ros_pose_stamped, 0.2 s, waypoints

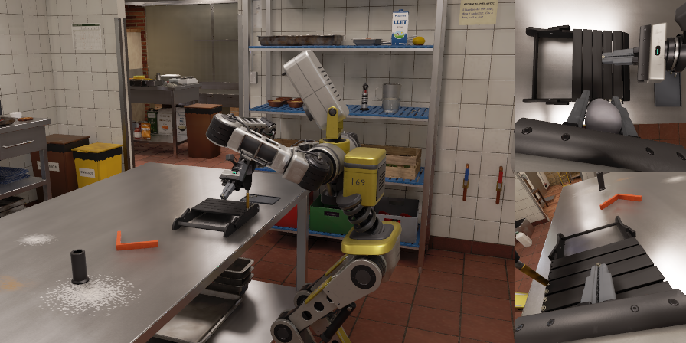R 471 -4 74, 4 88 -47, 100 -4 0, 2. L 370 19 168, 42 -7 -91, -16 -99 0, 34. Base. Camera -442 1716 653, 40 -89 -24, -91 -41 -1
right_pose: {position: {x: 0.4706, y: -0.0041, z: 0.0744}, orientation: {x: -0.619, y: -0.594, z: -0.372, w: 0.356}}
right_gripper: {position: 0.0017}
left_pose: {position: {x: 0.3701, y: 0.0194, z: 0.1678}, orientation: {x: 0.973, y: -0.081, z: 0.217, w: 0.016}}
left_gripper: {position: 0.0344}
base: {forward: 0.0000, left: 0.0000, turn_left: 0.000}

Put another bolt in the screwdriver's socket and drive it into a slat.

right_pose: {position: {x: 0.4700, y: 0.0133, z: 0.0614}, orientation: {x: -0.620, y: -0.593, z: -0.371, w: 0.356}}
right_gripper: {position: 0.0000}
left_pose: {position: {x: 0.3699, y: 0.0193, z: 0.1685}, orientation: {x: 0.973, y: -0.080, z: 0.217, w: 0.018}}
left_gripper: {position: 0.0244}
base: {forward: 0.0000, left: 0.0000, turn_left: -0.001}
